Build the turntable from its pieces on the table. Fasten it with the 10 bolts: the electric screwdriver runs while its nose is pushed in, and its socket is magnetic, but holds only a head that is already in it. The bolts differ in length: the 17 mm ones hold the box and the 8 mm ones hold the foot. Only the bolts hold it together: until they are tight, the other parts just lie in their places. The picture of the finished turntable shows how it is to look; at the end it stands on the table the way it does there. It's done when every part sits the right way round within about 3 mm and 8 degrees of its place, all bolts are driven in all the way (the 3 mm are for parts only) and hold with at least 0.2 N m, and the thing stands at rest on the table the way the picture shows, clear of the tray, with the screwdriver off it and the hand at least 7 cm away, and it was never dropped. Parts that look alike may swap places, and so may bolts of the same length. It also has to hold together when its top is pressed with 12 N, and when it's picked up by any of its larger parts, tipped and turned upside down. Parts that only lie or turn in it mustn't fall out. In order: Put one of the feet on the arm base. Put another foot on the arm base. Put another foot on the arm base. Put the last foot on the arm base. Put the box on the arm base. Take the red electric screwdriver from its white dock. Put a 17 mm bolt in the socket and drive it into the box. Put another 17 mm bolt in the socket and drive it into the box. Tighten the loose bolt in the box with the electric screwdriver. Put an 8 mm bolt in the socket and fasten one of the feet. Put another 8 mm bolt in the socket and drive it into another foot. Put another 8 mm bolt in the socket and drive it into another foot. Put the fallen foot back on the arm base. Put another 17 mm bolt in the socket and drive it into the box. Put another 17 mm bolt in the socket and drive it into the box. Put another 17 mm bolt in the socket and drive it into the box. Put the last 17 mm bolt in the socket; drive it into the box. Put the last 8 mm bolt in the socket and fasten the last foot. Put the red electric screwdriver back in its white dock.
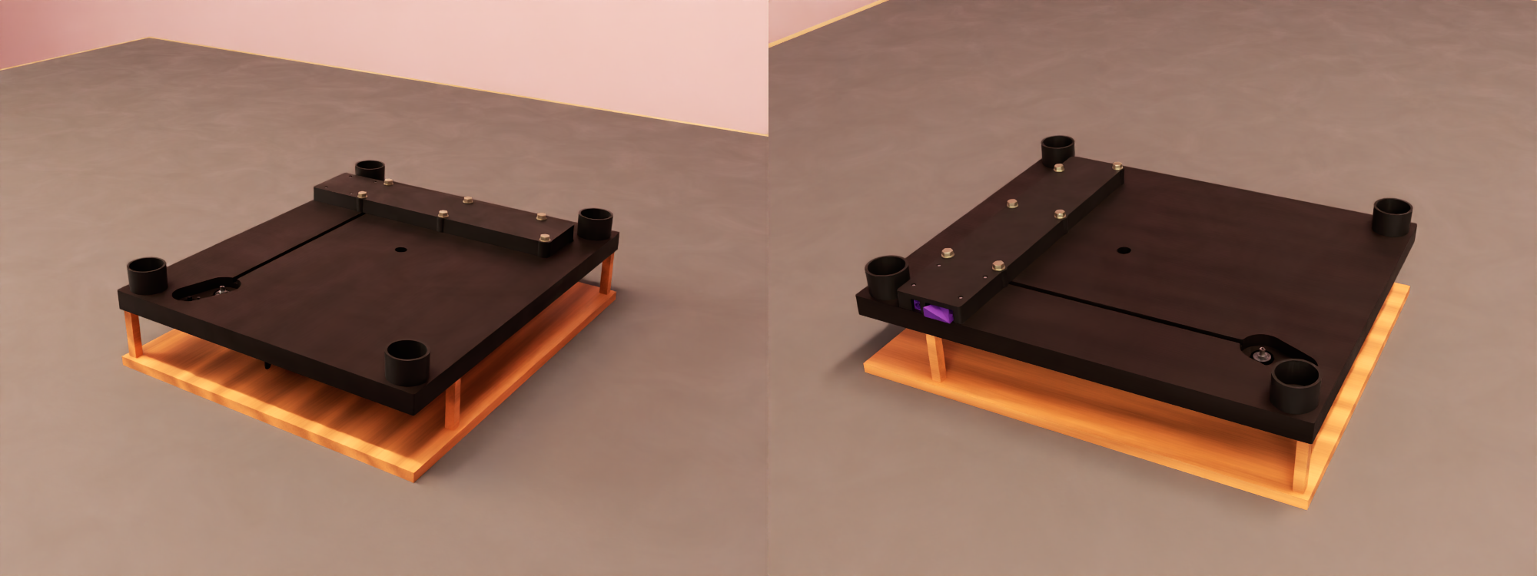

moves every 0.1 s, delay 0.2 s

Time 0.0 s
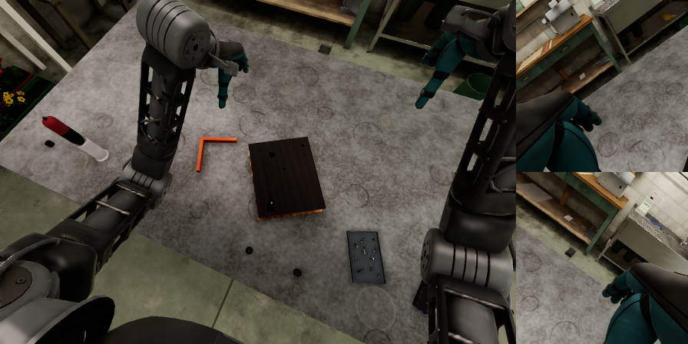C569 R584585329500600500540500592096t515488623i521606624m504606625r487607622e588602247 L488604344500600500461500408096t515512623i521394624m504394625r487393622e435628290

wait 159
R500497500 L500497500
R500489500e500489500 L500489500e500489500
R500482500e500482499 L500482500e499481499
R500480500 L500480501e499479498
R500487500 L500486500
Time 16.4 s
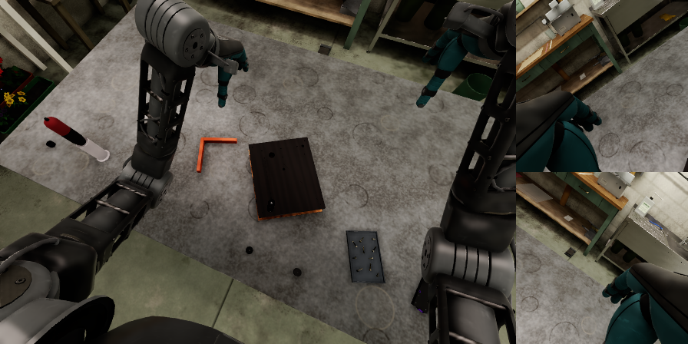C569 R584583329500600500540500592096t515488623i521606624m504606625r487607622e588602247 L488602344500600500461500408096t515512623i521394624m504394625r487393622e435627290

R500493500
R500498500
L500499500
R500500500
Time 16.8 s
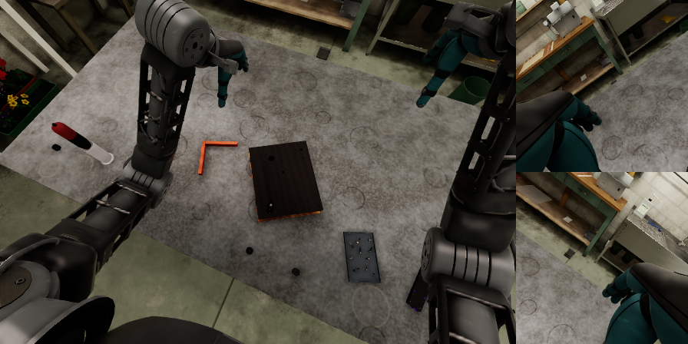C569 R582579331500600500539500592096t515488623i521606624m504606625r487607622e586597248 L485599345500600500461500408096t515512623i521394624m504394625r487393622e433623291

hold
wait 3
Le491496504
Rr500499500
Ri501500500m501500500r500482501
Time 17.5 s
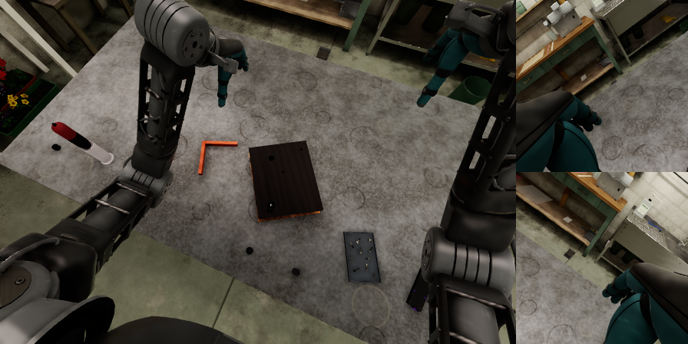C569 R582579331500600500539500592096t515488623i521606624m504606625r487607622e586597249 L486599345500600500461500408096t515512623i521394624m504394625r487393622e433623291

Ri502500500r501452490
Ri502500500m502500500r502438461
Rr502458450
Rr502485463
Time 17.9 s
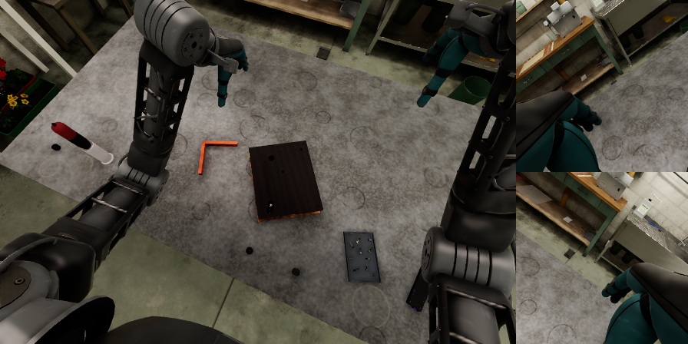C569 R582579331500600500539500592096t515488623i523605624m505606625r488569617e586597249 L486599345500600500461500408096t515512623i521394624m504394625r487393622e431622292

Rr501498481
Rr500500492
hold
hold
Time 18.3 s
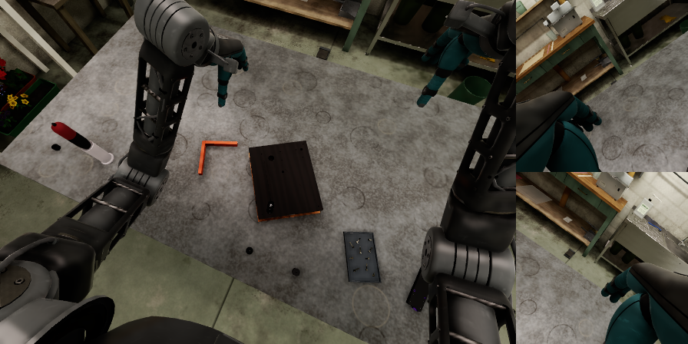C569 R582579331500600500539500592096t515488623i523606624m506606625r490540569e586597249 L485599345500600500461500408096t515512623i521394624m504394625r487393622e431622292

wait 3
Li501500500r500513502
Li502500500m501500500r501546492
Li502500500m502500500r502561468
Lr502548450
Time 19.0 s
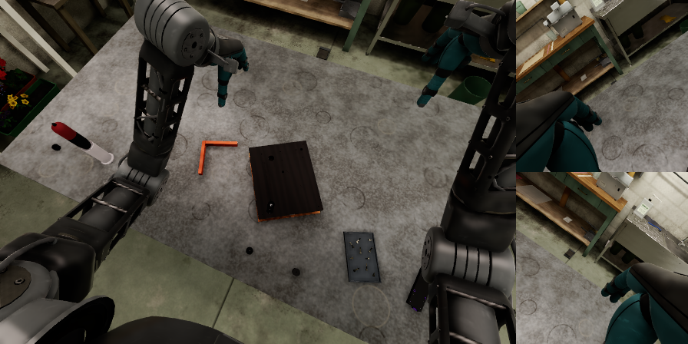C569 R582579331500600500539500592096t515488623i523606624m506606625r490541566e586597249 L485599345500600500461500408096t515512623i522395624m504394625r488402623e431622292

Lr502520459
hold
Lr501501493
Lr500499495
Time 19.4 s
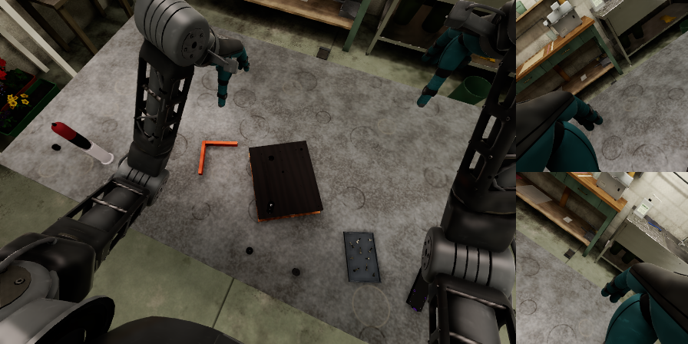C569 R582579331500600500539500592096t515488623i523606624m506606625r490541566e586597249 L485599345500600500461500408096t515512623i523394624m506394625r490461573e431622292

Lr500499496
hold
hold
hold
hold
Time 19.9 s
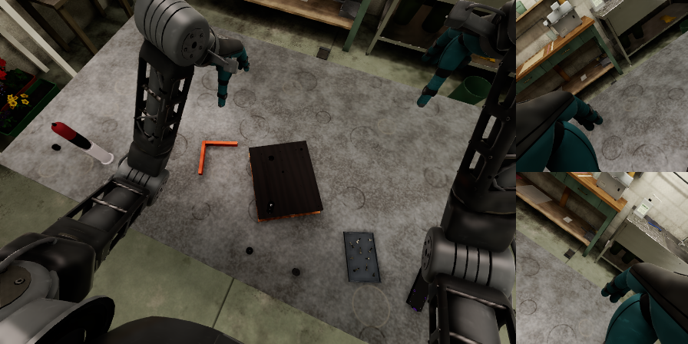C569 R582579331500600500539500592096t515488623i523606624m506606625r490541566e586597249 L485599345500600500461500408096t515512623i523394624m506394625r490460566e431622292

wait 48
B499500500
B491500500
B478500500
B462500500
B450500500
B444500500
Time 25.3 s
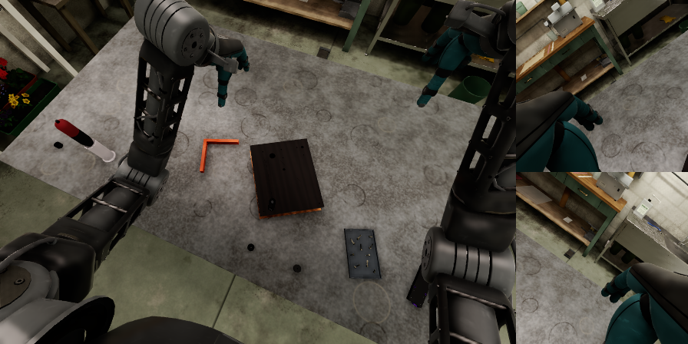C569 R582582327500600500539500592096t515488623i523606624m506606625r490541566e586601246 L486602342500600500461500408096t515512623i523394624m506394625r490460566e432625290

B445500500
B451500500
B462500499
B476500499
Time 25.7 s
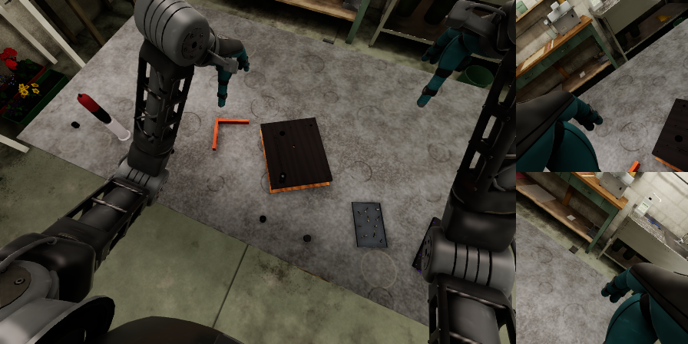C568 R579580323500600499539500592096t515488623i523606624m506606625r490541566e584598244 L483600338500600500461500408096t515512623i523394624m506394625r490460566e429623288

hold
hold
hold
hold
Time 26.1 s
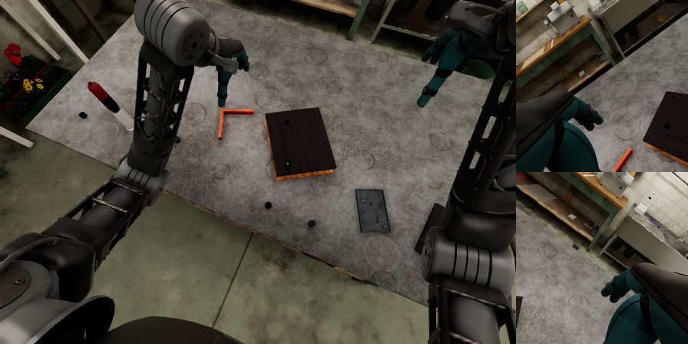C569 R584576328500600500540500592096t515488623i523606624m506606625r490541566e588593246 L488595343500600500461500408096t515512623i523394624m506394625r490460566e433618290

hold
hold
hold
hold
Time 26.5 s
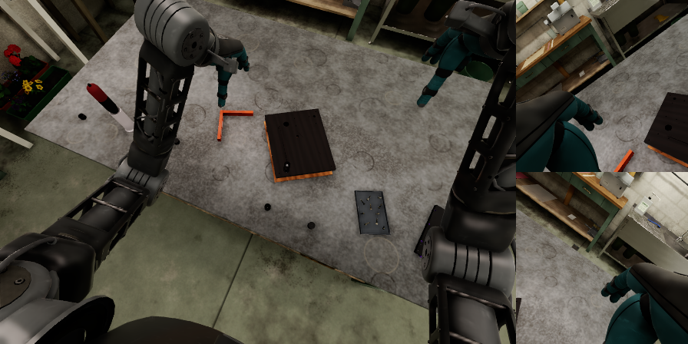C569 R583578329500600500541500591096t515488623i523606624m506606625r490541566e586596247 L487598345500600500459500409096t515512623i523394624m506394625r490460566e432621293

hold
hold
hold
hold
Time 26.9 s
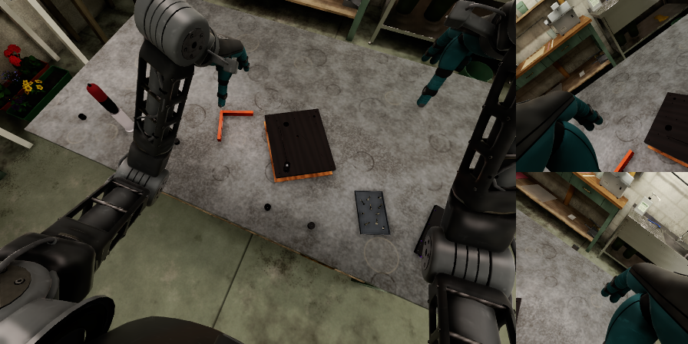C569 R583578329500600500541500591096t515488623i523606624m506606625r490541566e585596247 L487598345500600500459500409096t515512623i523394624m506394625r490460566e432621293

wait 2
R499503498500499500500t500502500i500496501m500499500 L500500501500501499500t500499500m500501500
R497512492500497500500t500509503i500493503m500495501r500500498e509509490 L499500503501503496500
R493523485500495500500t500519504i500488503m500489501r500500497e514517481 L498500506503506493500
R490533478500493500500t501529504i500483502m500484500r500500497 L498499508504509491500
R487539475500491500500t501522502i500488501r500500497 L497498510504511489500
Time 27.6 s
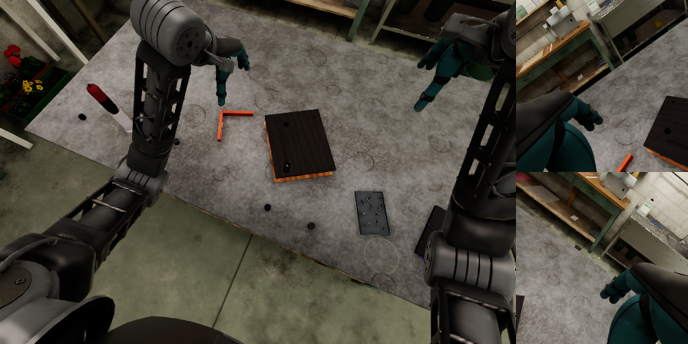C569 R582582326501600500538500592094t515493625i523601626m506603626r490541565e587598245 L487598346504600501457502410096t515511623i523394624m506395625r490460566e431621292

R486540474500491501500t501521500i500490499m500490500r500500497 L496498512504511487500
R485539475500491501500t500508498i500495498m500495499r500500497 L495498512503511487500
R484540475499491500500t500511497i500493498m500493499r500500497 L495498512503511487500
R483541475499491500500t499493497i501495498m500491499r500500502 L495499513503511487500
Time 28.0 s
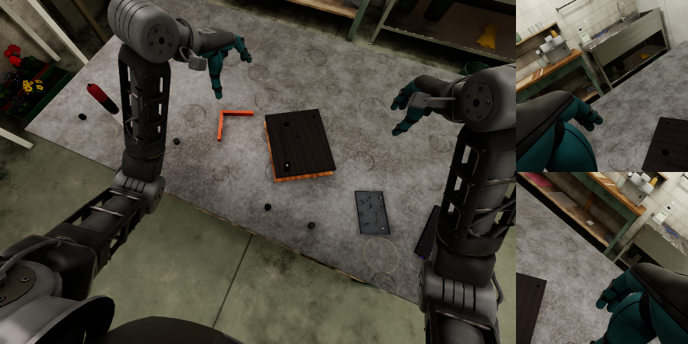C569 R576598316500600500526500597047t516522627i523582627m506587626r490541561e590611233 L487597351521598504444516419096t515511623i523394624m506395625r490460566e429625288

R484542475499491500500t499483498i501505499m500500501r500500506 L496499513503511487500
R485542475500490500500t499488500i500502500m500499501 L497499513502511487500
R486542474500490500500t500495500 L497499513502511487500
R486542474500491500500t500504500i500495500m500494500r500500501 L496499513501511487500
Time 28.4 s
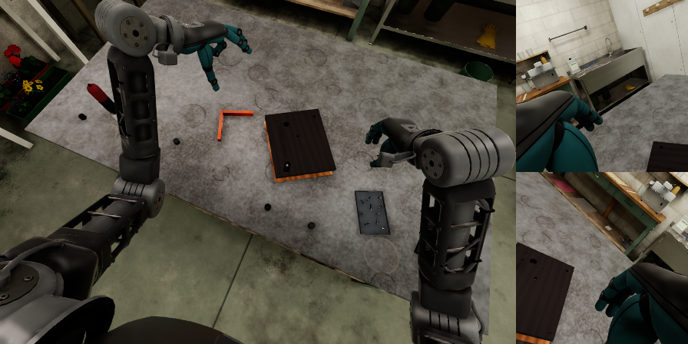C569 R569616305501600500513500599051t515515624i524581625m506581626r490540564e589624218 L485596356540592503436530430096t515511623i523394624m506395625r490460566e428628285

R486541475500491501500t500503500i500499500m500498500 L496499513501511487500
R486540476499491501500t501511499i500496500m500496499r500500499 L496499513500511487500
R487540475499491500500t501521496i499491498m500491497r500500497 L497499513500511487500
R487541475500490500500t502530492i499485497m500485496 L498499512500510488500
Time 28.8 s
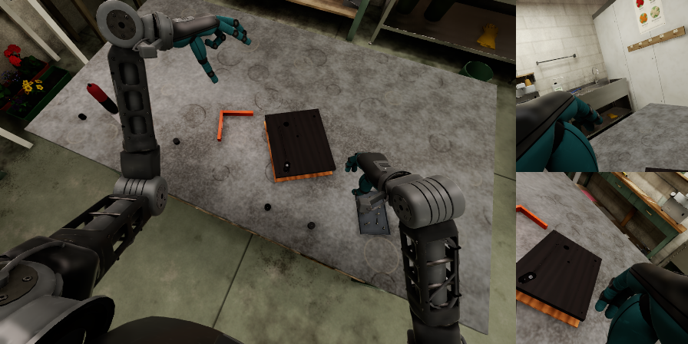C569 R563634294500600500499500600047t515517625i524578626m506578626r490540566e588632199 L485595361557582496432544441096t515511623i523394624m506395625r490460566e430627286

R486541474500490500500t499494501i501500500m500500501r500500502 L498500510499508490500
R485541473500491500500 L499500507499506493500
R485540474500491500500t499481504i501507502r500500502
R485537476500492501500
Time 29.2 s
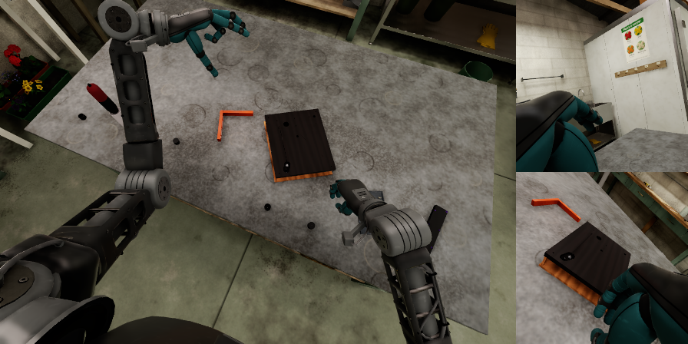C569 R557651283501600500484500599023t516532622i523570624m506570624r490540565e588634181 L484594366569571486433555450096t515511623i523394624m506395625r490460566e432625289

R488530481500493501500
R491521487500495500500
R496510494
hold
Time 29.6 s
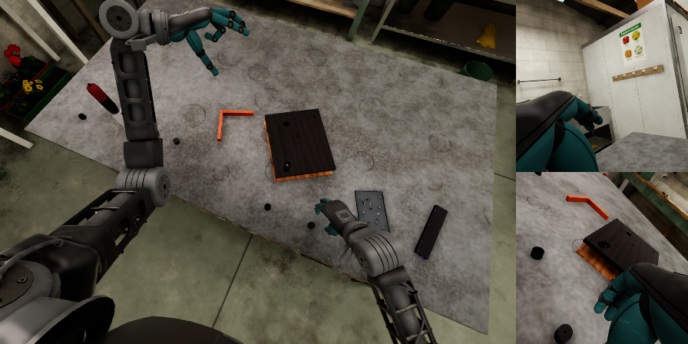C569 R551665274500600500473500596040t515519624i524574626m506574625r490540566e587632168 L484594366569570485433556451096t515511623i523394624m506395625r490460566e433624290

hold
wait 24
R499501500
R495506500
R491512500
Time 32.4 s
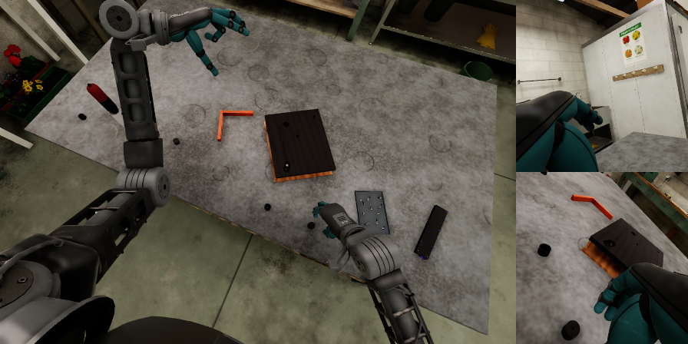C569 R550667273500600500472500596040t515519624i524574626m506574625r490540566e587632166 L484594366569571485433556451096t515511623i523394624m506395625r490460566e433624290

R488518499
R488520499
R492517499
R496513500
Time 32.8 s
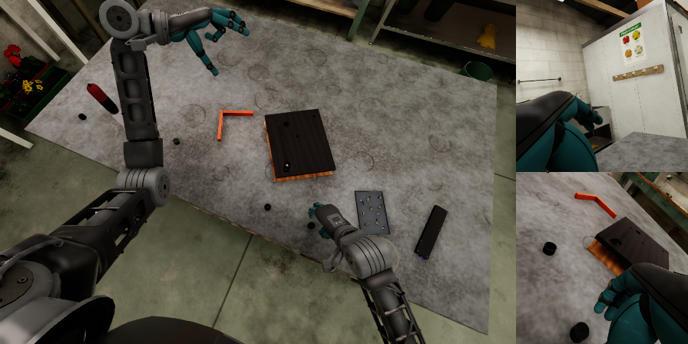C569 R547672273500600500472500596040t515519624i524574626m506574625r490540566e585633166 L484594366569571485433556451096t515511623i523394624m506395625r490460566e433624290

R499510501
R499507500
R499503500
R500501500
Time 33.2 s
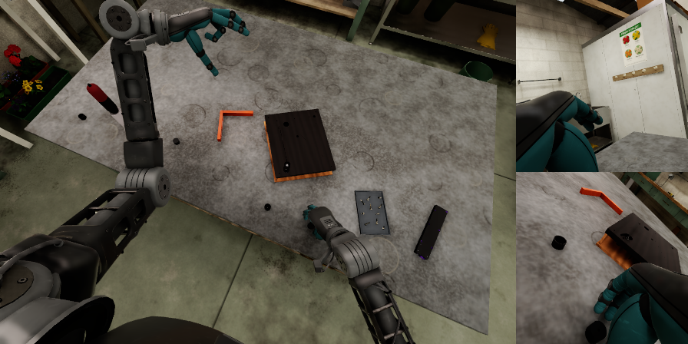C569 R545678273500600500472500596040t515519624i524574626m506574625r490540566e582635165 L484594366569571485433556451096t515511623i523394624m506395625r490460566e433624290

Rt500503500i500498500m500499500
Rt500506500i500494500m500495500
Rt500506500
Rt500505500i500493500m500495500
Rt500504500i500493500m500495500
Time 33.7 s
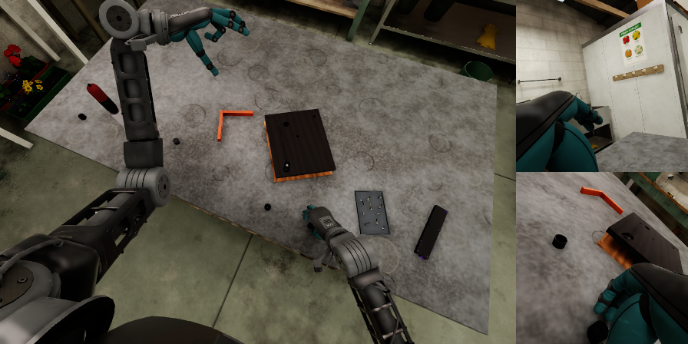C569 R544678273500600500472500596036t515522624i524573626m506572625r490540566e582635165 L484594366569571485433556451096t515511623i523394624m506395625r490460566e433624290

Rt500504500i500493500m500495500
Rt500504500i499492499m500495500
Rt500505500i499492499m500495500
Rt500504500i500493500m500495500
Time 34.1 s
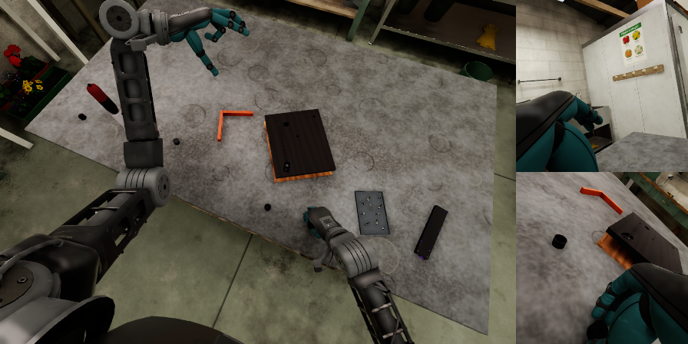C569 R545678273500600500472500596023t515528625i524565626m506566625r490540566e582635165 L484594366569571485433556451096t515511623i523394624m506395625r490460566e433624290

Rt500499500i500499500m500494500
Rt500505499i499497499m500498499
Rt501512497i499496498m500497498r500500497
Rt502518495i499493498m500496497
